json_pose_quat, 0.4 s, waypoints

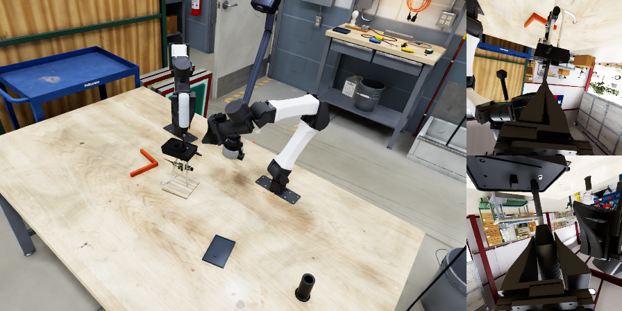R 328 6 298, 60 69 -41, -75 66 0, 36. L 295 80 249, 32 -86 -40, 94 34 0, 0. Camera 1019 725 921, -65 -46 -60, -63 77 9
{"right": {"position": [0.328, 0.006, 0.298], "rotation": [0.494, -0.349, 0.765, 0.224], "gripper": 0.036}, "left": {"position": [0.295, 0.080, 0.249], "rotation": [0.449, 0.480, 0.686, -0.312], "gripper": 0.000}}

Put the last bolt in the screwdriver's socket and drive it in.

{"right": {"rotation": [0.490, -0.354, 0.763, 0.228], "gripper": 0.026}, "left": {"position": [0.303, 0.054, 0.228], "rotation": [0.449, 0.480, 0.686, -0.313]}}
